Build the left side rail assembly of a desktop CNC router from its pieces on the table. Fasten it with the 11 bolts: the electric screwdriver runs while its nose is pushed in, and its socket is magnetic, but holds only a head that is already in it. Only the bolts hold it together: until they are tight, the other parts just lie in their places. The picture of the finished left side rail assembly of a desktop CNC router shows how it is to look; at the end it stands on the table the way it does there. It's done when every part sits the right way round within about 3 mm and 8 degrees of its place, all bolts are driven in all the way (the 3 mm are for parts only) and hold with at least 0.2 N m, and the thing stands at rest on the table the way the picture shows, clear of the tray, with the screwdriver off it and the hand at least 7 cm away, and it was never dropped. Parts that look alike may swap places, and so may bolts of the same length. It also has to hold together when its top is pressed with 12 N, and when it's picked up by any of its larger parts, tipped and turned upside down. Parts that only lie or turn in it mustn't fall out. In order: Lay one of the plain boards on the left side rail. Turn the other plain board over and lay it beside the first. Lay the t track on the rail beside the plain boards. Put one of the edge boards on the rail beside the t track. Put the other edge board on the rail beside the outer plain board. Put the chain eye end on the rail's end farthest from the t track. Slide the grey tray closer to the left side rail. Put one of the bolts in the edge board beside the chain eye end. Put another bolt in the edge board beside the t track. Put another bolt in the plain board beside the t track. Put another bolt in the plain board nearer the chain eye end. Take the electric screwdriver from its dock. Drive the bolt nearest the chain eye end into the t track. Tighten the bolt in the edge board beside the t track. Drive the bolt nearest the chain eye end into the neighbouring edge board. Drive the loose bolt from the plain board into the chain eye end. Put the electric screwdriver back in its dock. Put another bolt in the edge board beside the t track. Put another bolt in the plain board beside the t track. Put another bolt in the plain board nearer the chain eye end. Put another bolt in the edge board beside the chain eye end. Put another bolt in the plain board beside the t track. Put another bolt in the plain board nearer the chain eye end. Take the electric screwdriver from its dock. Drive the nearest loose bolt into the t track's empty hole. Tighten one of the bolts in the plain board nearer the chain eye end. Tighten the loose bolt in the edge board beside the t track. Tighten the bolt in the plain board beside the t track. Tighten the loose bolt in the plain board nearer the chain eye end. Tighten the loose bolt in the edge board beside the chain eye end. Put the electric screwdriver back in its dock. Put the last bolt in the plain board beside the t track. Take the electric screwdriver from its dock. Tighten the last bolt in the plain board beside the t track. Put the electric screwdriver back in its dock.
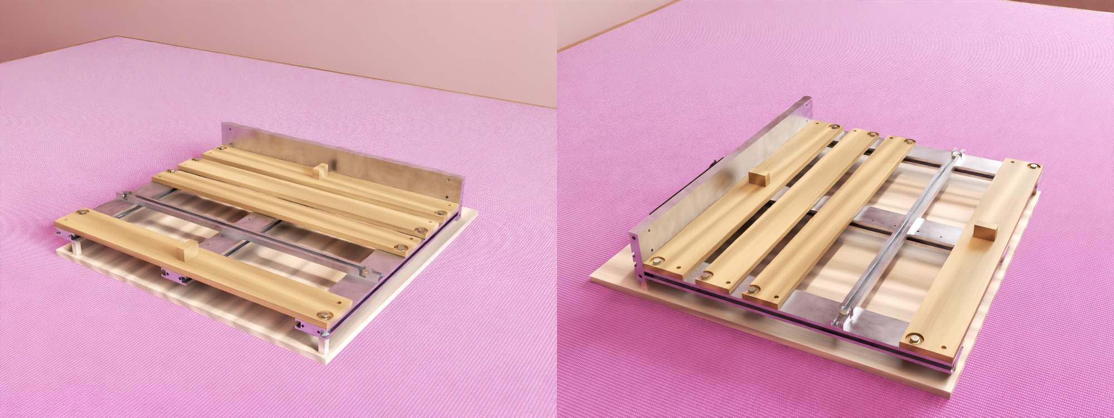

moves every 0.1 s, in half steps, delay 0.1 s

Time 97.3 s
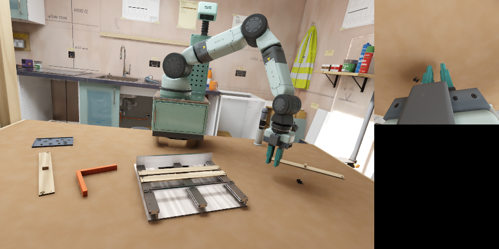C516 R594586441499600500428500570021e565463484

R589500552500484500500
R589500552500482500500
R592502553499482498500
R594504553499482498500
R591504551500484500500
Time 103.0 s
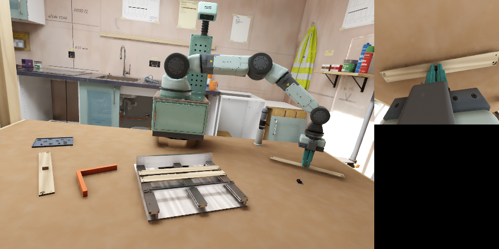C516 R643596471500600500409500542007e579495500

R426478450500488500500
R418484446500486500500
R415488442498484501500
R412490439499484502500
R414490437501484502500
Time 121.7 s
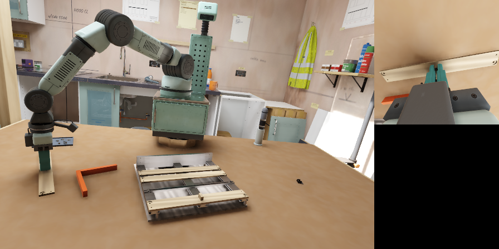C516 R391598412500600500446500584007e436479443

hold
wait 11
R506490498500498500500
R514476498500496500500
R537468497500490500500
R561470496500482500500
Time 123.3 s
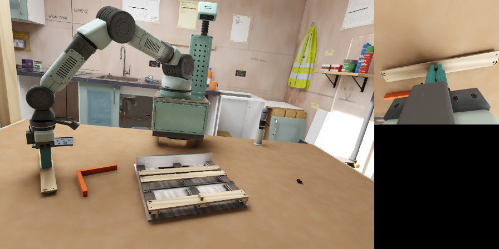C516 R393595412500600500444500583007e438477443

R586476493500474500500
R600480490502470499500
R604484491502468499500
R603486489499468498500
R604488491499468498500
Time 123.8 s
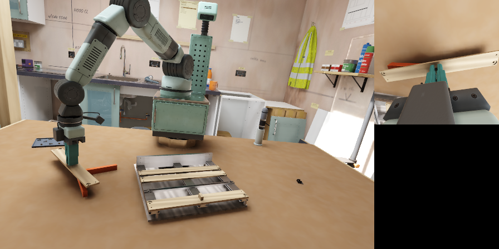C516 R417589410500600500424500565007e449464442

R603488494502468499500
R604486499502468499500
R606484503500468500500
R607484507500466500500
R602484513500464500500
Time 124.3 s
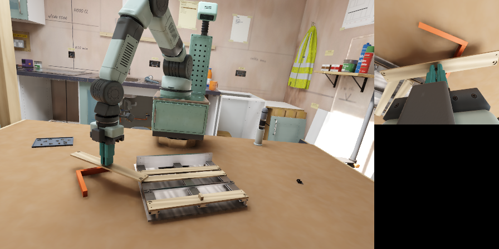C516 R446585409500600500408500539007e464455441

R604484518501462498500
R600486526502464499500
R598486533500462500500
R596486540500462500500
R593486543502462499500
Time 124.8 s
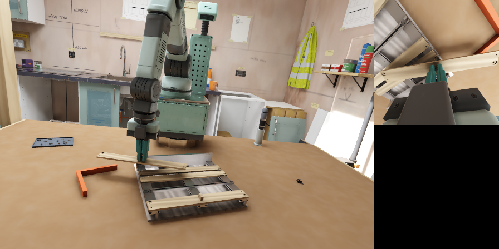C516 R473581416500600500400500505007e479447443

R593490545502462499500
R591496545499464498500
R584502543499466498500
R567514534500474500500
R547526523500482500500
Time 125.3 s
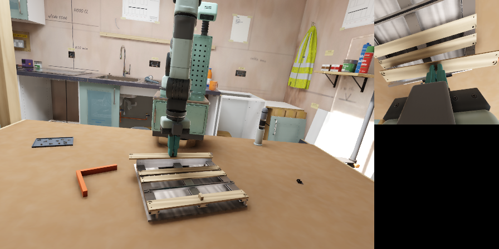C516 R497580428500600501404501472007e494442447

R527532515502488499500
R510530505
R502520499
hold
hold
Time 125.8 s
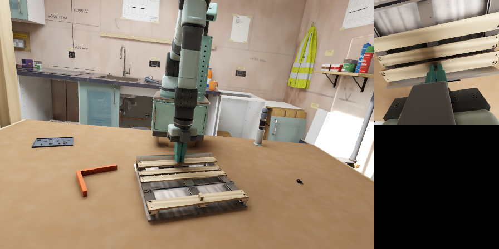C516 R502587430500600501406501466007e499448443

R498500501
hold
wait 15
R501502502498500501500
R498510507
R497516509498502501500
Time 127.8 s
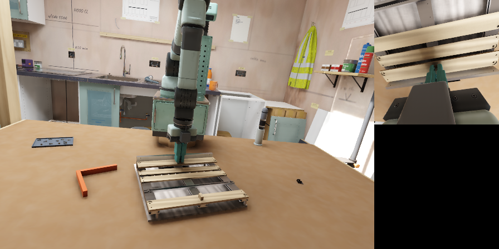C516 R501587430500600501406501466007e499448442

R498510507
R501502502498500501500
hold
hold
hold
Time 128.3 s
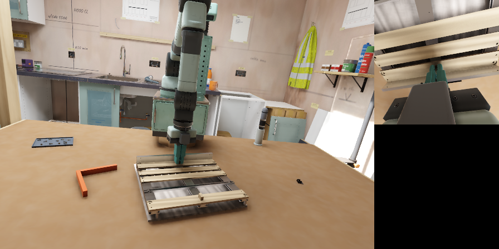C516 R501589432500600500406500466007e500450441

hold
hold
hold
hold
hold
hold
hold
hold
R498500501
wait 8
R500502500
hold
hold
hold
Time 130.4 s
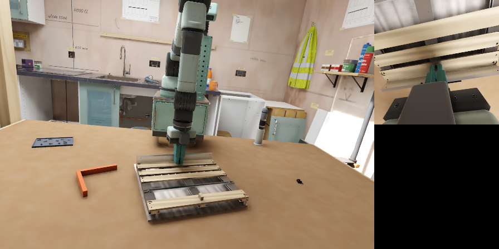C516 R501590432500600500406500466007e500450441

hold
hold
R500502500
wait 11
R500502500
hold
hold
hold
hold
hold
hold
hold
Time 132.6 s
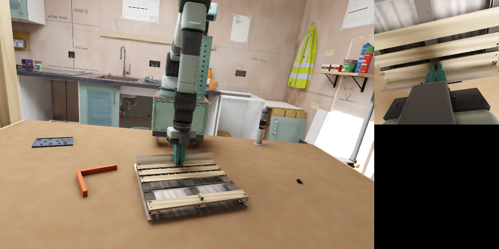C516 R501590432500600499406500466007e500450441

hold
hold
R501502502500500500514
R501502502500500500510
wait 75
R500486500
R502468499500502500508
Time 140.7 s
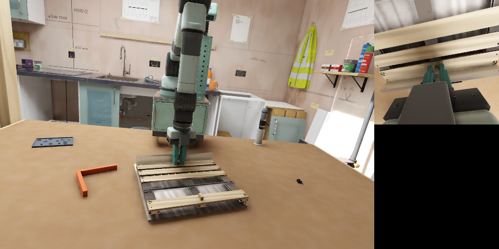C516 R501590432500600499406500466017e500450441

R521456502500510500500
R547452502502524499500
R571460501502538499500
R590472501500546500500
R599484503500550500500
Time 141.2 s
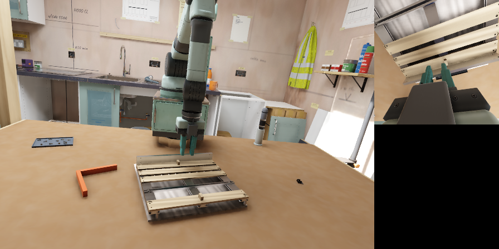C516 R510580432500600500402500483025e507441450

R603490502500552500500
R603494502500552500500
R599496501500552500500
R603498502500554500500
R603498502499552498500
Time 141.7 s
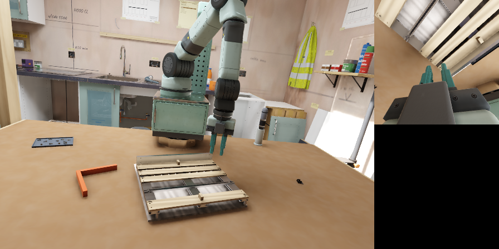C516 R537577433499600500405499531025e532442462

R606498503499552498500
R604498506500554500500
R602500506500554500500
R604500504499554498500
R606502503499554498500
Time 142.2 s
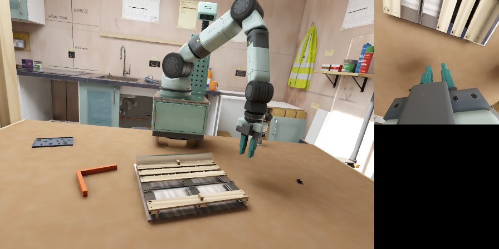C516 R565576434499600500431499572025e553450477

R604502504500552500500
R602504504500552500500
R601508502499552498500
R599514503499552498500
R597520504499552498500
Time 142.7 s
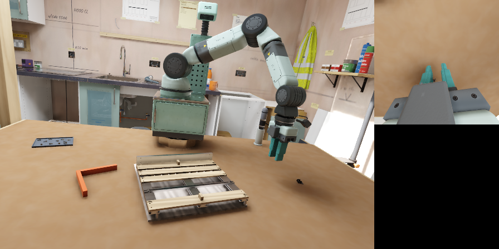C516 R593577435500600500474500596025e567463489

R589530504500548500500
R576540504500542500500
R555548502499530498500
R529552498498516499500
R510548497
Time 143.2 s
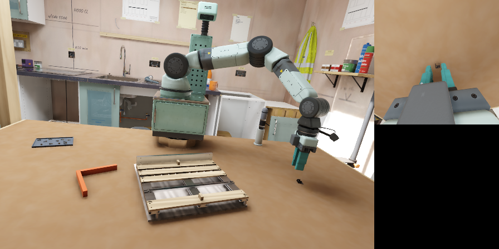C516 R615586436500600500513500599025e575482491

R504538499499502498500
R501522498
hold
R500500500
hold
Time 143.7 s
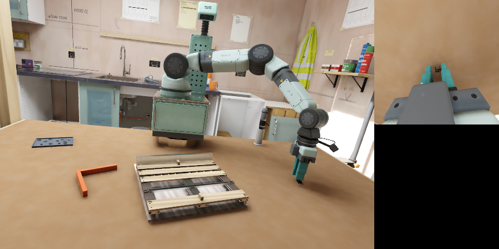C516 R616594436500600500516500599025e576489490

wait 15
R500502500
R500506500
R499510502502498501500
R499512502
R501512502
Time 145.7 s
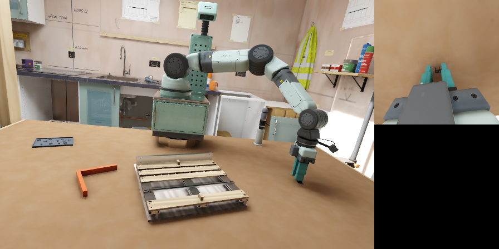C516 R616595436500600500516500599025e576490489

R500512500
R500510500
R500508500
hold
hold
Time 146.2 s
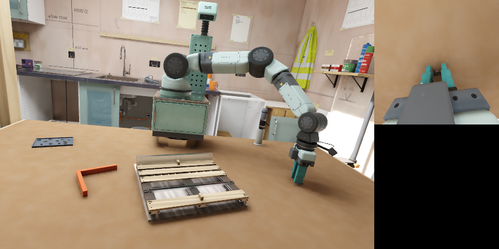C516 R616598436500600501515499599025e576492489

hold
hold
R500500500500500500495
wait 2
R500500500500500500495
R500500500500500500495
R500500500500500500495
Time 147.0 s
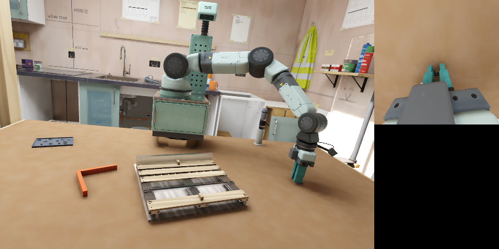C516 R616598436500600501515499599018e576492489

R500500500500500500496
R500500500500500500496
hold
R500500500500500500497
R500500500500500500497
R500500500500500500505
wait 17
R500498500
R500484500
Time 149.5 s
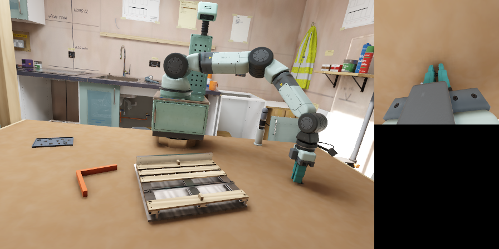C516 R616598436500600501515499599013e576492489

R500464500
R496440499
R489420499
R467414495500496500500e485426519
R443416490500492500500
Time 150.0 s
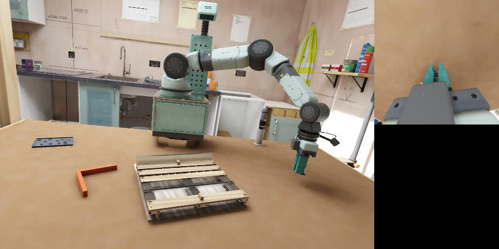C516 R615586436500600501515499599013e575482491

R422434484501492502500
R409454482501490502500
R400472481501488502500
R394484482500488500500
R395496486500488500500
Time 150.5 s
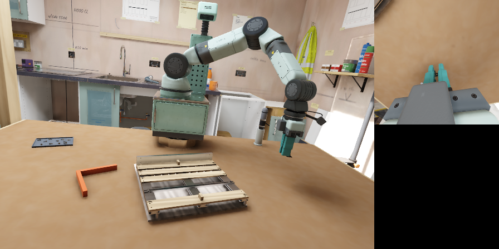C516 R594570432500600500506500600013e567462491

R393500487501488502500
R388500488501486502500
R387498493500486500500e457462469
R388498497500488500500
R389498501501486502500
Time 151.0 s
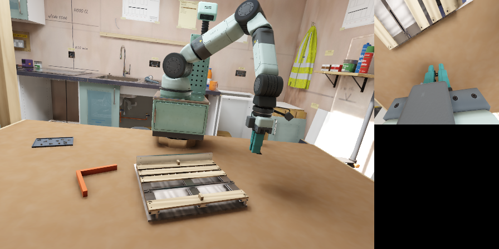C516 R565570429500600500494500600013e555450482

R392498508501486502500
R395498518500486500500
R396498528500484500500
R394500537501484502500
R398504542501484502500
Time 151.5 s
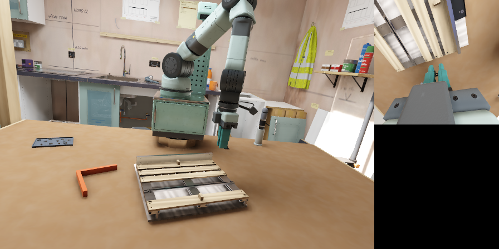C516 R536569432501600500481500598013e539440473

R398506544500484500500
R412512540500486500500
R427518535500490500500e419494456
R437522532501490502500
R442534528504490501500
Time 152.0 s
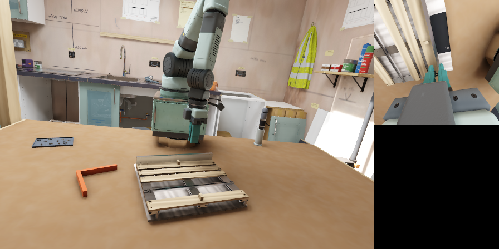C516 R511572443501600500468500595013e517434462

R447550527507492502500
R462558520504494501500e378558422
R480562510498498499500
R496554501493500498500
R501540498
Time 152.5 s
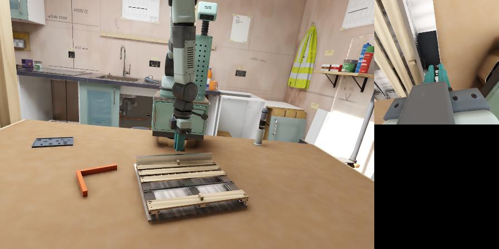C516 R499585449499600502462498593013e486446443

R501526498
hold
hold
hold
hold
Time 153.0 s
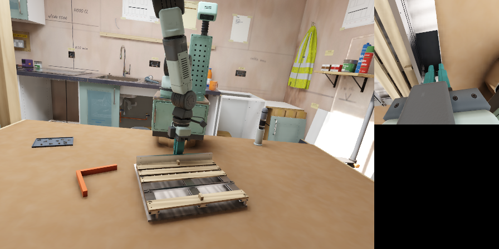C516 R500591448500600500462500593013e479454438

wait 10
R498502501
R498510501
R498514501
R498510501
hold
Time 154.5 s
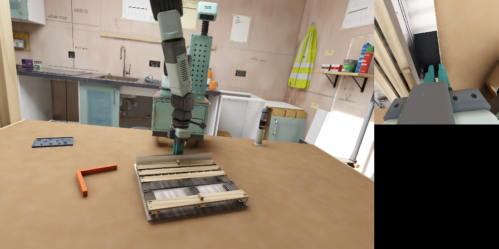C516 R499593448500600500462500593013e478456436

hold
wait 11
R500500500500502500500
R501500498
hold
hold
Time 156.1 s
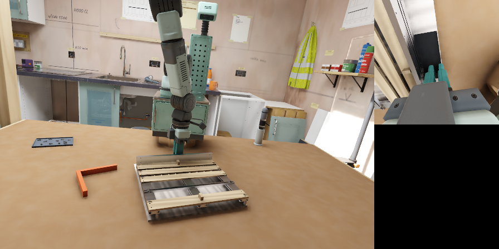C516 R499594448500600500463500593013e478457436

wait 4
R501500502500502500500
R499500502500504500500
hold
hold
hold
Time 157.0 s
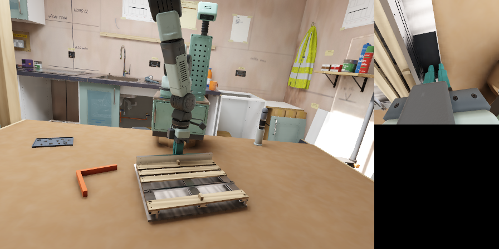C516 R499594448500600500465500594013e477457436

hold
hold
hold
hold
hold
hold
R500502500
hold
hold
hold
hold
hold
hold
R500502500
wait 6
Re530492501
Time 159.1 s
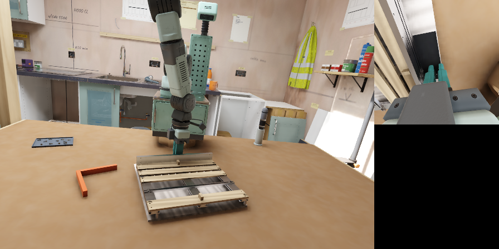C516 R499594448500600500465500594013e477458436

R500500500500500500514
R500500500500500500509
hold
hold
hold
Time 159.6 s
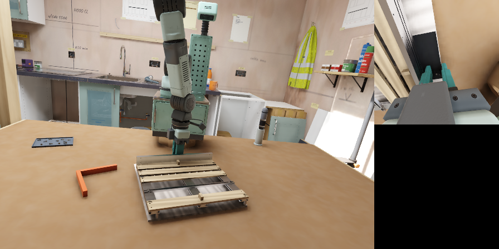C516 R499594448500600500465500594026e481457436

hold
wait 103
R500496500
R502478499
R494462500502500499500
R463462503506500500500
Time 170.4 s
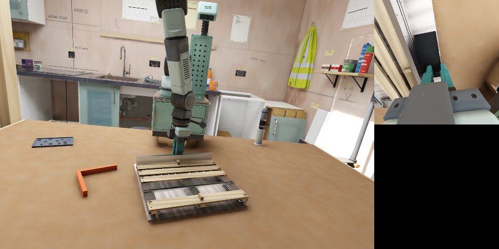C516 R499591448500600500465500594022e482454437

R431470507511500501500
R409482509508500500500
R397494511504498499529
R393498512498498499500
R390498511494498500500
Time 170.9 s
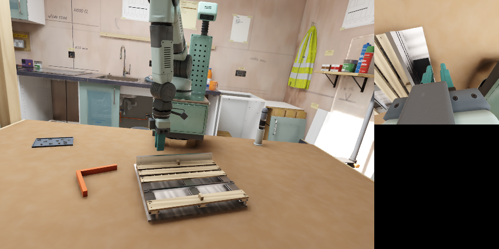C516 R478585450501600506464495593027e474445445

R390500509492498502500
R391504506492498502500
R389504507
R387504507
R392502508
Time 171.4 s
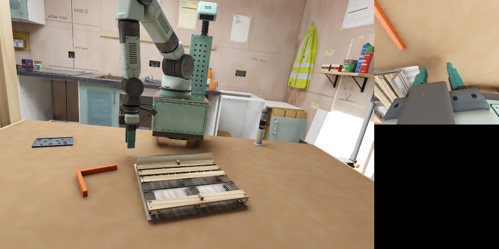C516 R448586452500600500463500593051e449445456

R390502509500498500500
R388502509
R388502511
R390500511501498502500
R388500509
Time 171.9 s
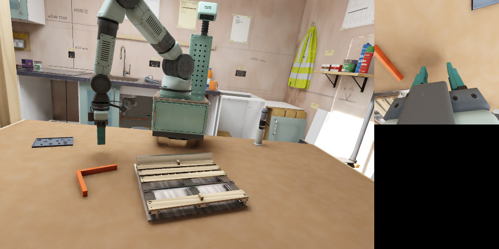C516 R418586455500600500462500592051e436448465

R390500511
R391502513500498500500
R388502509
R393504506e464538511
R390504504
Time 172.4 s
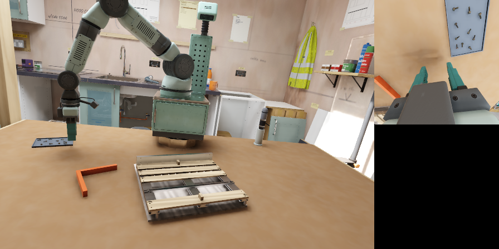C516 R388586458500600501460500592051e425455471

R387504506500498500500
R387506507
R394508508
R400512508499498502500
R404514507
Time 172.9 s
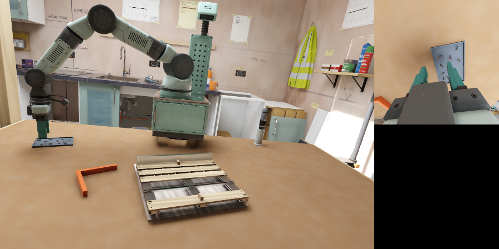C516 R358588460501600501459500591051e414470474

R422516505
R440520504
R467526502
R487526500
R498516499
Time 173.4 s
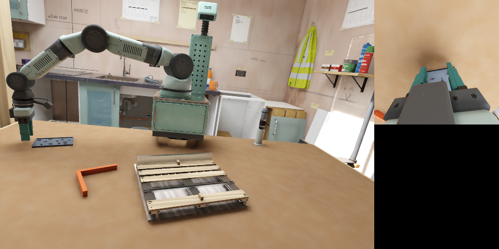C516 R342594461500600501458500591051e406487478

hold
hold
hold
R500500500
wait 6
R502504499500498500500
R502510501
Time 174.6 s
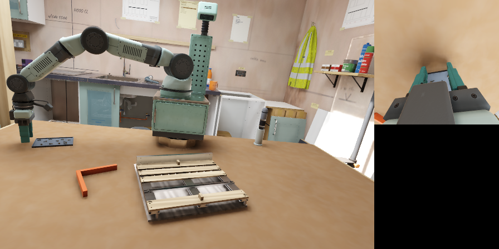C516 R342595461500600500458500591051e406488478

R504512501499498498500
R504512501
R502512499
R500512500
R500510500
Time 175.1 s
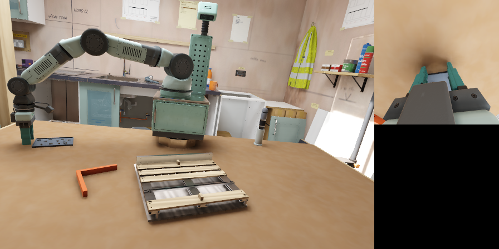C516 R343598461501600500457500590051e405490478

R501506502
hold
R503500503
R505498503
R507498504
